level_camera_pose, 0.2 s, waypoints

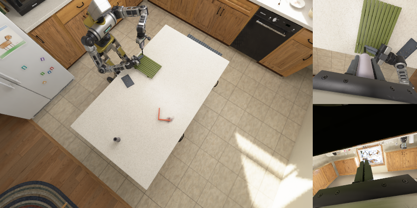R -117 1269 972, 72 9 69, -69 0 72, 2. L -109 1110 976, 0 100 0, -58 0 -81, 34. Base. Camera 1364, 3 95 30, 100 -4 0
R471817493572509569431500572002 L473778494500600500442500419034 B500500500

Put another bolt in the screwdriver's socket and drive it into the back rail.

R471817493572509569431500572000 L473778494500600500442500419024
